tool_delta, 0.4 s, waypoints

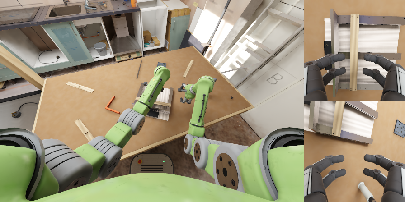R 230 633 447, -14 91 40, 2 -40 92, 42, tips 18 -29 131, 18 29 131, -18 28 130, -18 -28 130. L 5 667 454, -20 98 5, 23 0 97, 39, tips 18 28 131, 18 -27 130, -18 -27 131, -18 28 130. Base. Head 0 58. Camera 1532, 0 85 53, 100 0 0

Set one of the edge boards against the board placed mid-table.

R501500500500500500501t500500500m500500500r500500500 L500500500500500500499t500500500i500500500m500500500r500500500 B502495521
